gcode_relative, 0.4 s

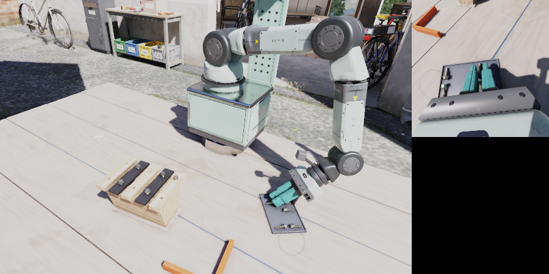R 221 297 25, 51 -61 -61, -76 -65 0, 14. Camera 817 419 596, -72 -45 -53, -55 84 2

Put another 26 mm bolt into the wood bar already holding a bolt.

G91 G1 X18.9 Y-15.1 Z33.5 A4.4 B3.8 C-2.1 S0.0
